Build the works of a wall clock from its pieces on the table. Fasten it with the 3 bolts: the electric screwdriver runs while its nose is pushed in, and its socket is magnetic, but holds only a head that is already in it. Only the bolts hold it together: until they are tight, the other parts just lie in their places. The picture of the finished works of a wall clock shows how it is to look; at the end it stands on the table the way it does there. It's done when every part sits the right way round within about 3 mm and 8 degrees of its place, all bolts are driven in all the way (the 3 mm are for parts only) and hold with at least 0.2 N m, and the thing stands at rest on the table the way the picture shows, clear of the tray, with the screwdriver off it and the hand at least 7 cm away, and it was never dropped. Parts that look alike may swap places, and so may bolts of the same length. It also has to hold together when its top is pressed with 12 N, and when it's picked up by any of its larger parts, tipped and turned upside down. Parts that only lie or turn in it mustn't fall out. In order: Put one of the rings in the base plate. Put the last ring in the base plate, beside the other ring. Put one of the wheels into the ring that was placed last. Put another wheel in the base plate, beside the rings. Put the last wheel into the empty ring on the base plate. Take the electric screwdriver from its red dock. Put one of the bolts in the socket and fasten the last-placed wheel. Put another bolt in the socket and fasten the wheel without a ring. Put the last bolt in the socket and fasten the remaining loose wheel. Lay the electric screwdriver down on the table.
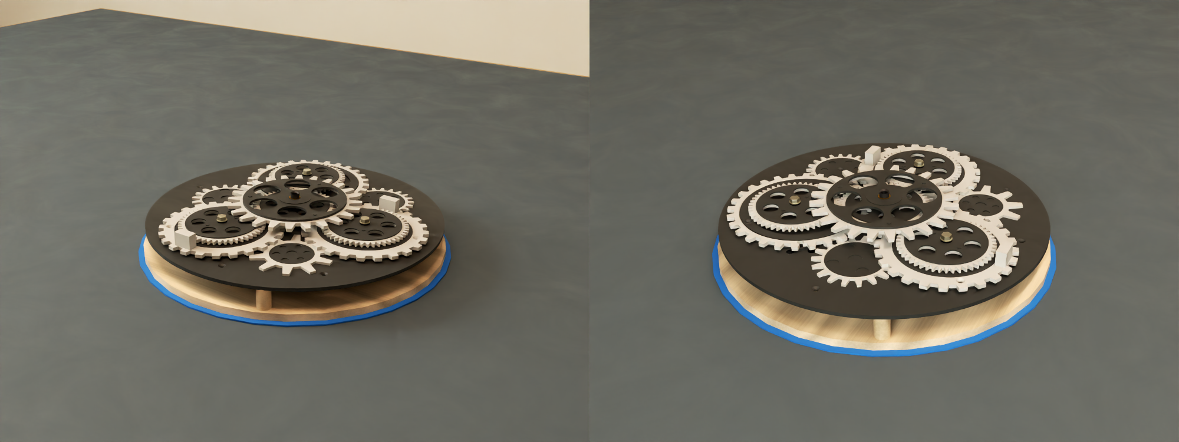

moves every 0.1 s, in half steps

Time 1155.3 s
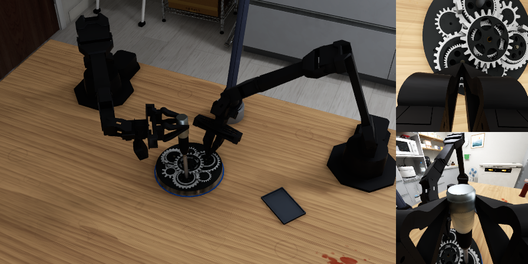C543 R494746523600502507507487401034 L512802541475594478410486540000

hold
R499454508493500498528
hold
R499454508
hold
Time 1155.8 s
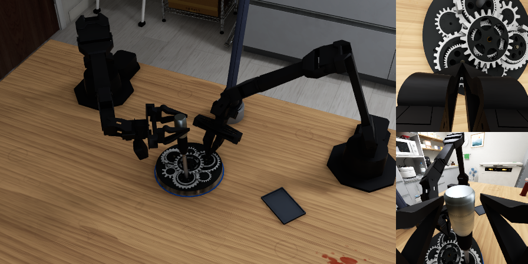C543 R494746523600502507507488401060 L512802541475594478410486540000

hold
hold
hold
hold
hold
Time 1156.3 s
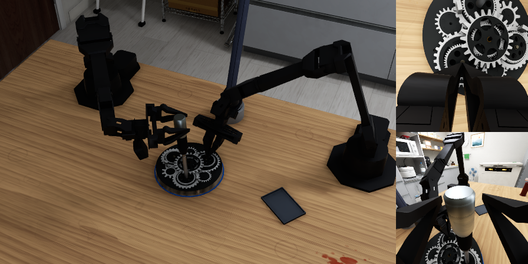C543 R494746523600502507507488401062 L512802541475594478410486540000

hold
hold
hold
hold
hold
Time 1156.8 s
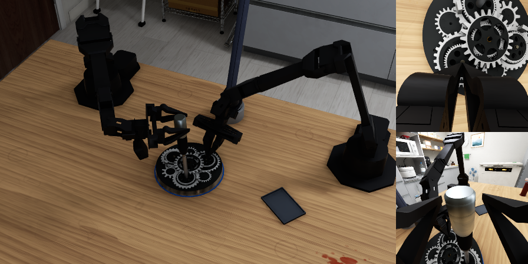C543 R494746523600502507507488401062 L512802541475594478410486540000

hold
hold
hold
hold
hold
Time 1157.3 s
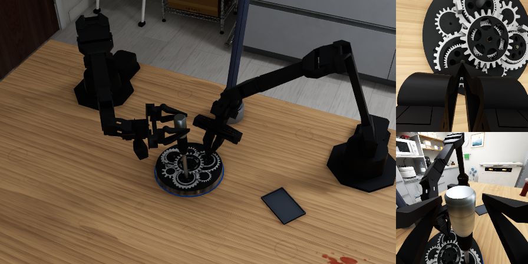C543 R494746523600502507507488401062 L512802541475594478410486540000

hold
hold
hold
hold
hold
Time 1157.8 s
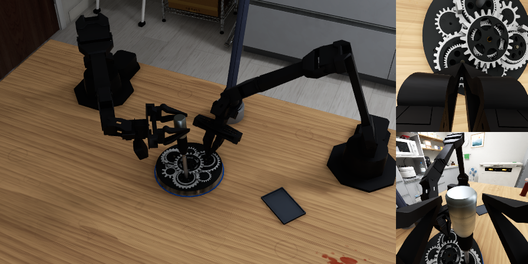C543 R494746523600502507507488401062 L512802541475594478410486540000

hold
hold
hold
hold
hold
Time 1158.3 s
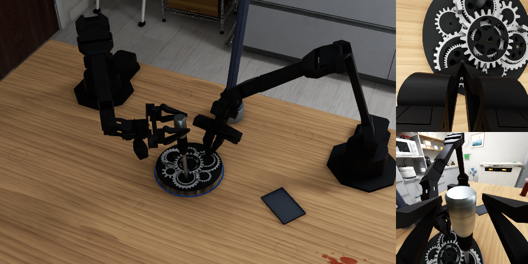C543 R494746523600502507507488401062 L512802541475594478410486540000

hold
hold
hold
hold
hold
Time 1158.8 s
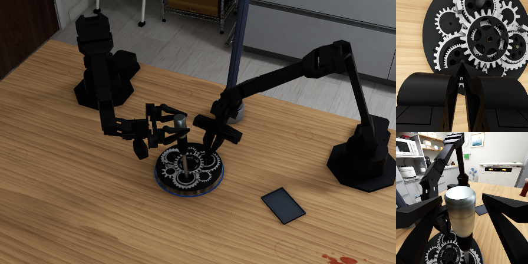C543 R494746523600502507507488401062 L512802541475594478410486540000

hold
hold
hold
hold
hold
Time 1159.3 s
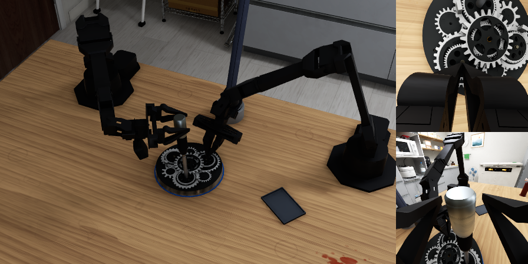C543 R494746523600502507507488401062 L512802541475594478410486540000

hold
hold
hold
hold
hold
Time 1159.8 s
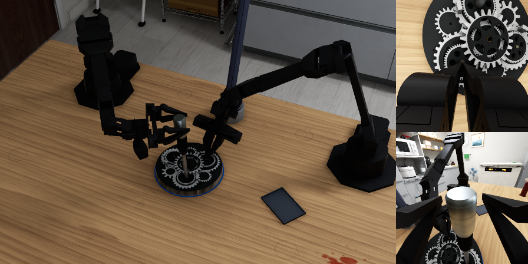C543 R494746523600502507507488401062 L512802541475594478410486540000

hold
hold
hold
hold
hold
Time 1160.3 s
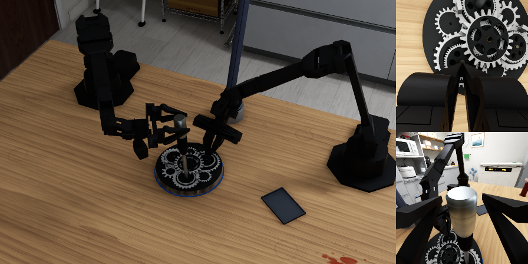C543 R494746523600502507507488401062 L512802541475594478410486540000

hold
hold
hold
hold
hold
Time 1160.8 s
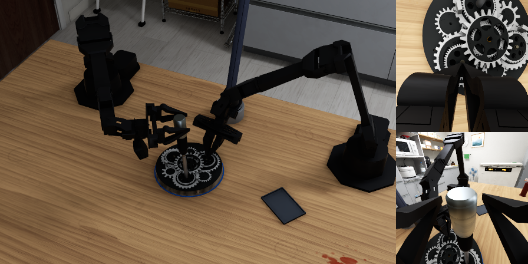C543 R494746523600502507507488401062 L512802541475594478410486540000

hold
hold
hold
hold
hold
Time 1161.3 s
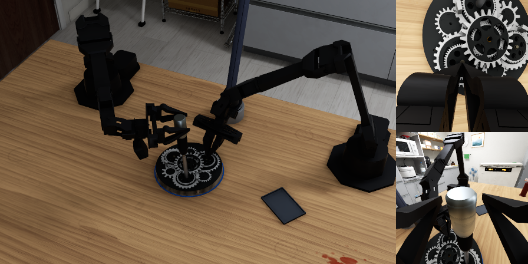C543 R494746523600502507507488401062 L512802541475594478410486540000

hold
hold
R499460508
R498472507493502498500
R495486504494502499500
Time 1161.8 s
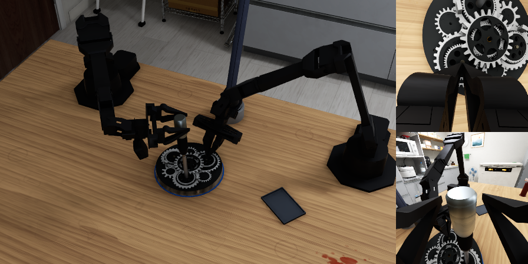C543 R494746523600502507507488401062 L512802541475594478410486540000

R494506502496506501500
R492520499497508502500
R489532496498510504500
R487532493497512505500
R488522494495514507500
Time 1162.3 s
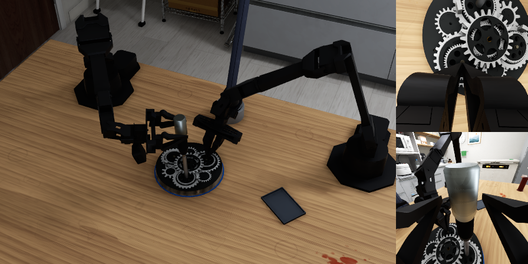C543 R493753523600505502503488401062 L512802541475594478410486540000

R493510498492518509500
R497508500494522512500
R500506503494526515500
R500506503495528517500
R500512500497530518495
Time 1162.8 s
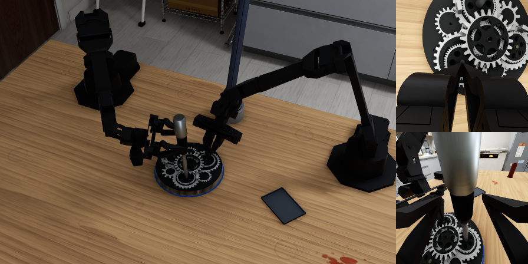C543 R492763522598515489490490401062 L512802541475594478410486540000

R500514497497532518500
R501516494497532518487
R502512496498534514500
R502510496500538513492
R500506497502542509500
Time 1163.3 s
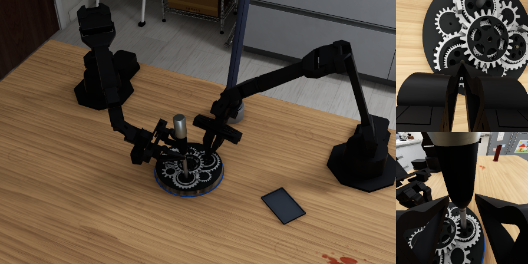C543 R492775520589530466467492406040 L512802541475594478410486540001

R500504497503546507500
R499502498502546506500
R497500500504546505500
R497494500502538503500
R497486500501528502500
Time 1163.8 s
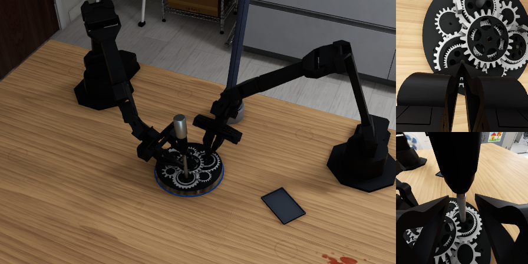C543 R491783520575538446444494417040 L512802541475594478410486540001

R498476501
hold
hold
hold
hold
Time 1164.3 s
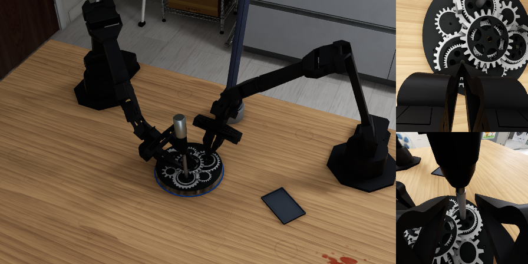C543 R491785520571540442439496421040 L512802541475594478410486540001

hold
hold
hold
hold
hold
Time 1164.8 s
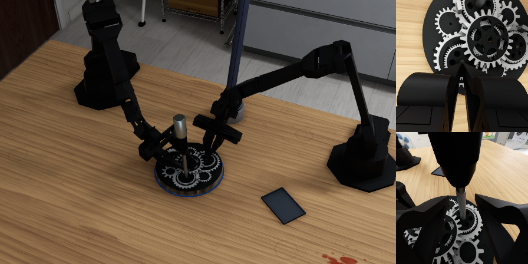C543 R491785520571540442439496421040 L512802541475594478410486540001

hold
hold
hold
hold
hold
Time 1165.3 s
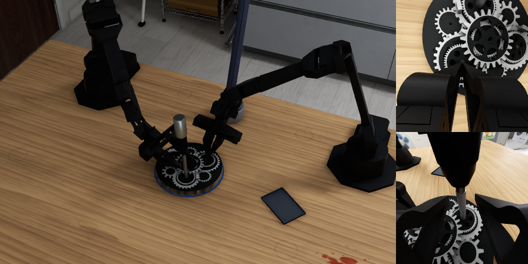C543 R491785520571540442439496421040 L512802541475594478410486540001

hold
hold
hold
hold
hold
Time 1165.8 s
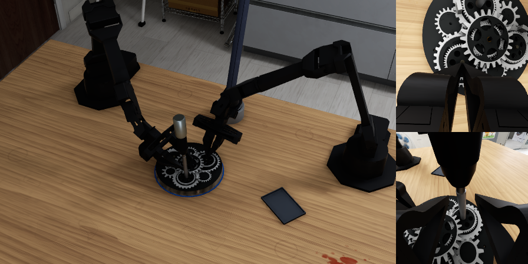C543 R491785520571540442439496421040 L512802541475594478410486540001

hold
hold
hold
hold
hold
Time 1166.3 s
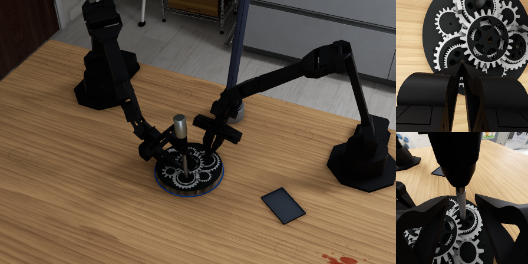C543 R491785520571540442439496421040 L512802541475594478410486540001

hold
hold
hold
hold
hold
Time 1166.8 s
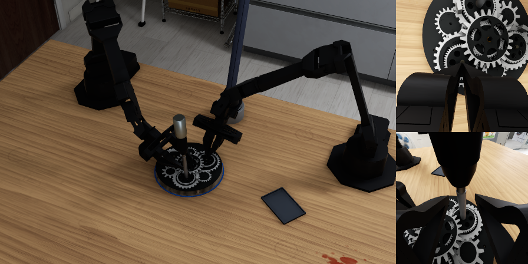C543 R491785520571540442439496421040 L512802541475594478410486540001

hold
hold
hold
hold
hold
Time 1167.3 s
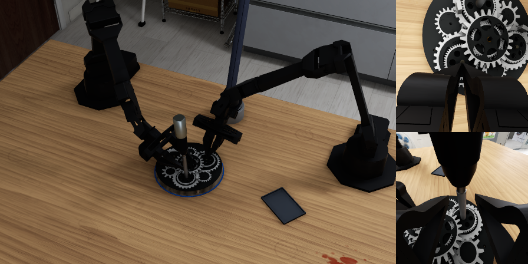C543 R491785520571540442439496421040 L512802541475594478410486540001

hold
hold
hold
hold
hold
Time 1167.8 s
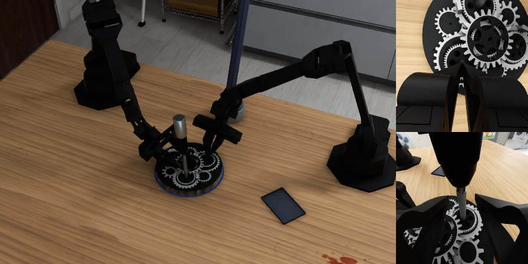C543 R491785520571540442439496421040 L512802541475594478410486540001

hold
hold
hold
hold
hold
